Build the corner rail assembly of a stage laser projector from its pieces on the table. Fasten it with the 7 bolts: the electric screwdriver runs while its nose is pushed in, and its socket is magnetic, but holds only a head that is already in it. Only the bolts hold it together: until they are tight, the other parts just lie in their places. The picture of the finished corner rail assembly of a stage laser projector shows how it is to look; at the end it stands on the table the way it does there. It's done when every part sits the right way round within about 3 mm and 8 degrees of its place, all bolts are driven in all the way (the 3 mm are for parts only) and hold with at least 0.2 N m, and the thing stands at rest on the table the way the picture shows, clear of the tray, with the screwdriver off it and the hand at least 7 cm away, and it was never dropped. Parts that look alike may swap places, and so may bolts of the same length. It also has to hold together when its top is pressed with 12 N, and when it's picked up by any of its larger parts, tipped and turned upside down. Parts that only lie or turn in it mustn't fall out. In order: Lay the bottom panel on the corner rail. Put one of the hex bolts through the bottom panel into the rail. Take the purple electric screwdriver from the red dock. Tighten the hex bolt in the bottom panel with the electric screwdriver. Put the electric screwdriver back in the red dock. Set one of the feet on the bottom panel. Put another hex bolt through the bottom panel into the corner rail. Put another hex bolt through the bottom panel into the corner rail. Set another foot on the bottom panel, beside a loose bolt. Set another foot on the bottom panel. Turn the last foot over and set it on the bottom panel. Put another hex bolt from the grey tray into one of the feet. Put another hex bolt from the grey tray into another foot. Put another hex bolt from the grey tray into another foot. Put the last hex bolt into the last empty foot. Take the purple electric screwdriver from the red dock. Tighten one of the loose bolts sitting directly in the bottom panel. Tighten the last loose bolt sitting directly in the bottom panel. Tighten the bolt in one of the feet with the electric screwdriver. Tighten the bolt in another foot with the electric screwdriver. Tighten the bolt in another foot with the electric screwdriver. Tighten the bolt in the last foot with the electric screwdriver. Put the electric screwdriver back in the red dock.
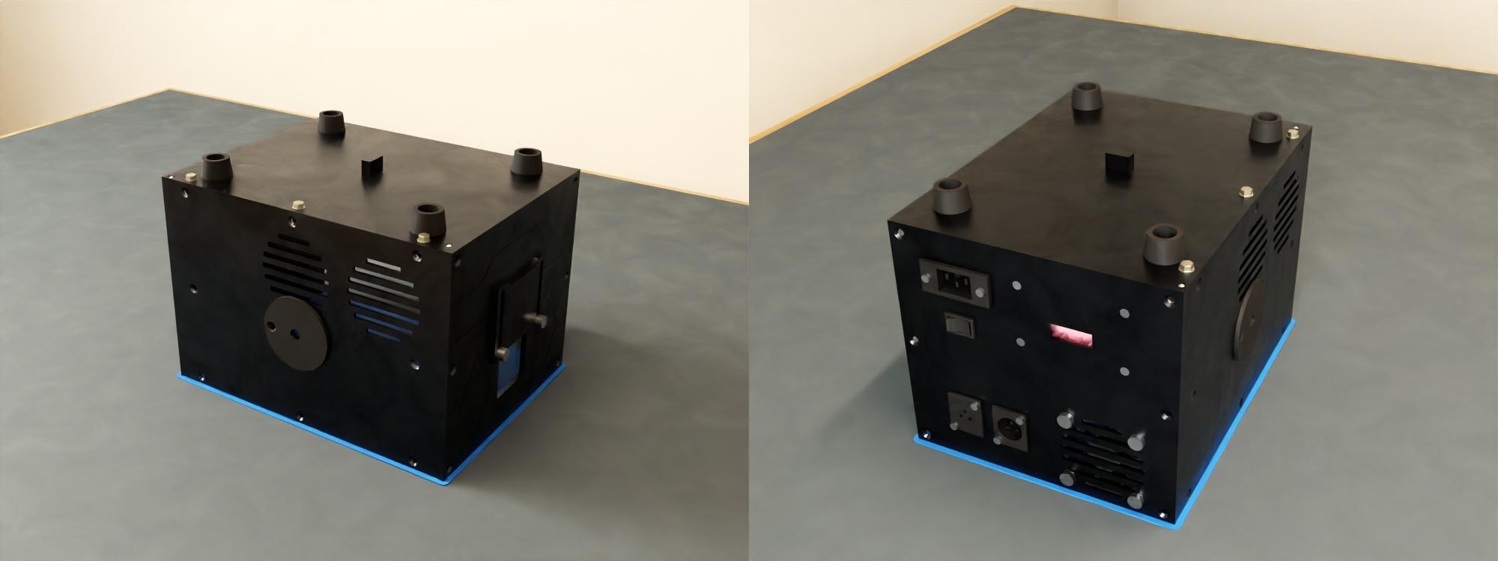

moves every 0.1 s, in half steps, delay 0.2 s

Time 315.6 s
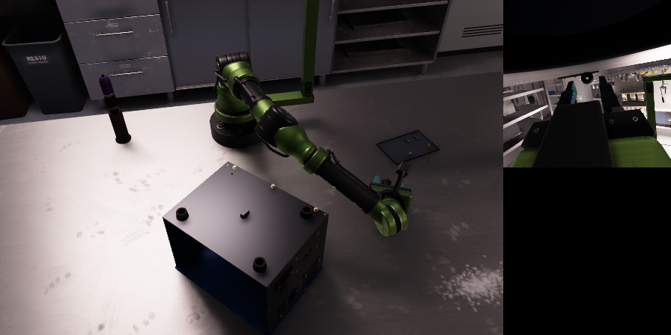C543 R578697445525542587404500528044e507643438

R501506502
hold
hold
R499500498500500500460
R499500498500500500460
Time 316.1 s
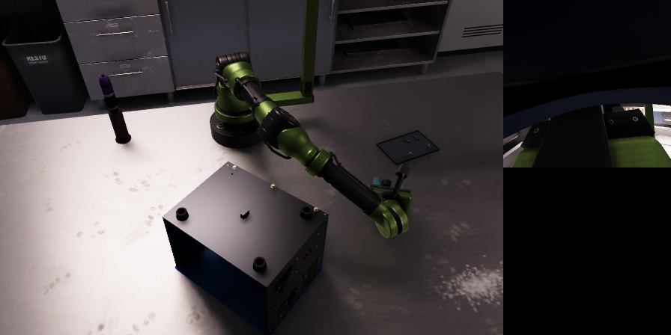C543 R579699446524542588403500526044e508644438

R500500500500500500460
hold
hold
R500500500500500500471
hold
hold
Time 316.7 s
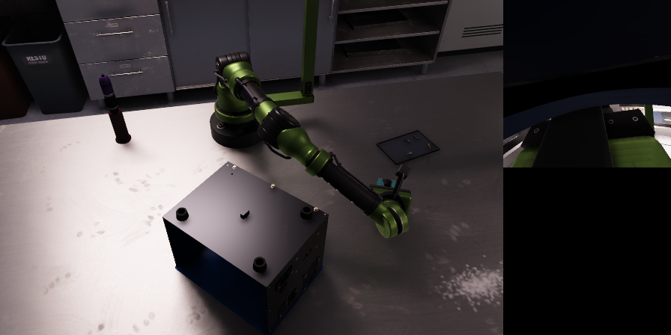C543 R579699446524542588403500526022e508644438

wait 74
R500498500
R500494500
R499486498
R499472498498500501500
R495460498496500500500e483470497
R479452495490502503500
